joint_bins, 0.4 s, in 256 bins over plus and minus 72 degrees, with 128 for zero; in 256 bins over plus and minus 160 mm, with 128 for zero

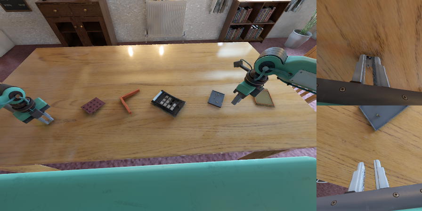R joints 93 77 -96 122 -91 87 13, 455 -387 133, 0 0 -100, 53 -85 0, 18. L joints 71 85 -89 102 -95 72 -108, 465 556 19, 0 -1 -100, 81 -58 0, 14. Torso joints 558. Base. Head -3 54. Camera 126 -3 579, 58 -3 -81, -5 -100 0

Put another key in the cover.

128 128 128 128 128 128 128 41 131 128 132 133 129 135 128 23 128 128 128 128 128 128
